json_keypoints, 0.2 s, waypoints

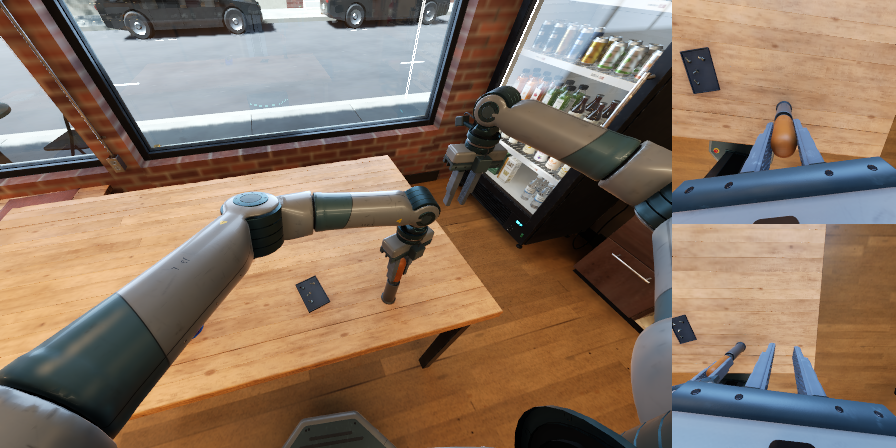R 631 -419 308, 0 0 -100, -2 -100 0, 32. L 506 -238 157, 0 1 -100, 38 -93 -1, 34. Base. Camera 137 -14 780, 68 -9 -73, -13 -99 0
{"right": {"points": [631.5, -419.1, 427.6, 631.4, -392.9, 307.6, 630.6, -445.2, 307.6]}, "left": {"points": [505.7, -238.5, 277.4, 516.0, -262.9, 157.2, 495.4, -212.5, 157.6]}, "base": [0.0, 0.0, 0.000]}

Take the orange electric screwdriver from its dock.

{"right": {"points": [630.1, -419.0, 427.5, 630.8, -392.5, 307.5, 629.7, -444.8, 307.4]}, "left": {"points": [506.3, -236.7, 304.2, 515.4, -258.4, 184.4, 498.6, -217.3, 183.9]}, "base": [0.2, -0.9, 0.000]}
